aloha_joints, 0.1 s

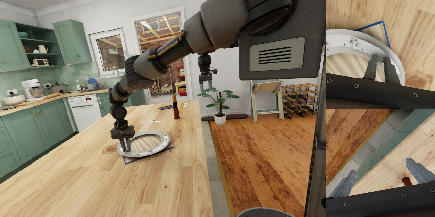R joints 87 45 -95 101 -83 -3 145, 510 -334 205, 0 0 -100, 0 100 0, 110. L joints 73 13 -111 27 -64 13 54, 647 313 41, 0 0 -100, 83 55 0, 17. Torso joints 810. Base. Camera -26 692 440, 67 -69 -28, -74 -66 -15
[1.282, 0.230, -1.932, 0.477, -1.112, 0.228, 0.935, 0.15, 1.525, 0.793, -1.662, 1.756, -1.456, -0.051, 2.533, 1.00, 0.810, 0.000, 0.000, 0.000]

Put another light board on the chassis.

[1.289, 0.238, -1.964, 0.499, -1.092, 0.251, 0.955, 0.00, 1.532, 0.793, -1.660, 1.760, -1.463, -0.045, 2.537, 1.00, 0.806, 0.000, 0.000, 0.000]
